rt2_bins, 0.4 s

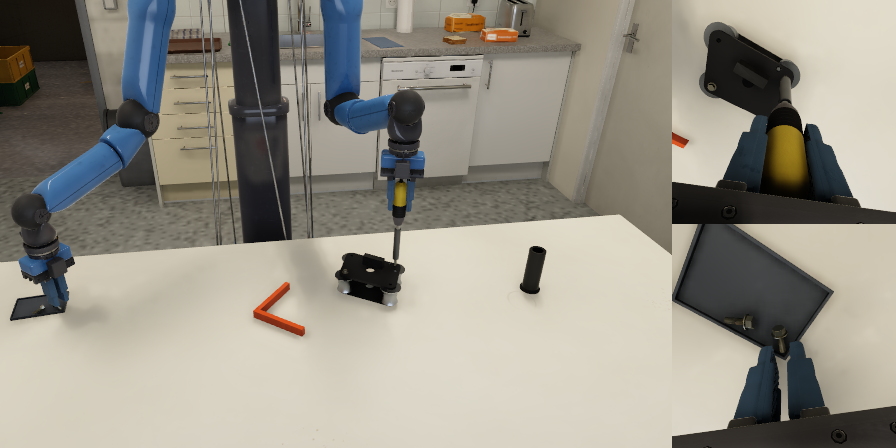R 384 -491 37, 0 0 -100, -75 66 0, 13. L 397 297 224, 8 -2 -100, 25 97 0, 31. Base. Camera 1479 -25 802, -86 14 -49, 16 99 1

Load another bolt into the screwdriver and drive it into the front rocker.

0 129 127 116 128 128 126 220 128 128 124 128 128 128 255 128 128 128
